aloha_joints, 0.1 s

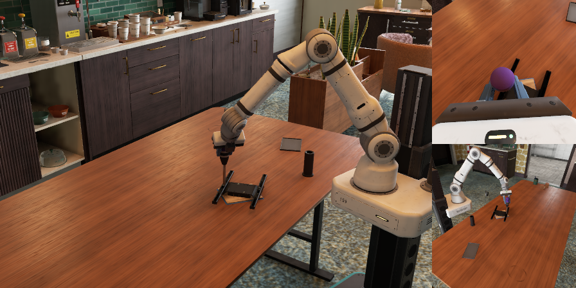R joints 41 29 110 -55 45 116, 375 -452 169, -27 -54 -80, -90 44 1, 37. Torso joints 460. Base. Camera 1498 866 930, -59 -71 -39, -77 64 0
[0.724, 0.508, 1.917, -0.967, 0.787, 2.027, 0.33, 0.460, 0.000, 0.000, 0.000]

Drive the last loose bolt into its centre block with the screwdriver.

[0.723, 0.502, 1.916, -0.962, 0.792, 2.021, 0.00, 0.460, 0.000, 0.000, 0.000]
